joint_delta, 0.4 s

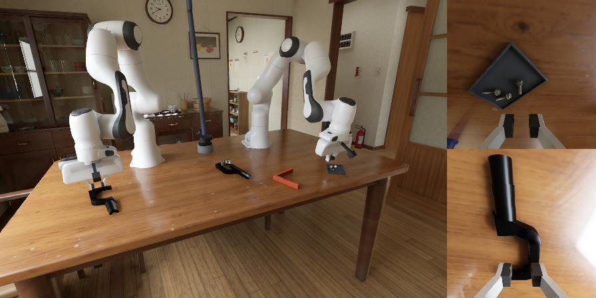R joints -28 12 -3 153 3 15 -44, 409 -574 831, 0 1 -100, 16 -99 -1, 24. L joints -39 30 29 124 -24 41 -168, 574 442 822, -18 -1 -98, 7 -100 0, 19. Camera 1354 -441 1218, -88 37 -30, 39 92 -3

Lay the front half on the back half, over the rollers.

R488508494488494502478500
